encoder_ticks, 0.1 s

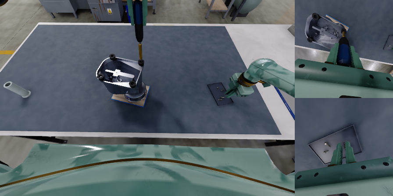R joints 49 63 -61 85 97 -87 133, 452 -447 801, -1 0 -100, -100 -3 1, 10. L joints 113 11 -88 71 146 -124 -75, 524 38 1145, 0 0 -100, 1 -100 0, 28. Torso joints 334. Base. Head 1 62. Camera 132 1 1350, 46 1 -89, 2 -100 0
2610,2766,1350,3010,3150,1054,3560,10,3332,2172,1049,2857,3714,636,1200,28,334,0,0,2048,2061,2757

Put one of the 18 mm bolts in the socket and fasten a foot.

2609,2766,1350,3010,3149,1055,3560,10,3326,2174,1049,2863,3706,642,1200,18,334,0,0,2048,2061,2757
